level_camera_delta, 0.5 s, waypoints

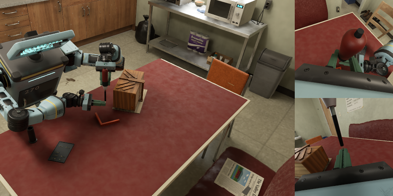R -184 962 1230, 99 10 8, 8 0 -100, 2. L -174 813 1231, 5 70 -71, -100 0 -7, 33. Base. Camera 1174, 5 59 81, 100 -8 0

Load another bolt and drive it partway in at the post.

R500484500500500500498 L500499500500500500490
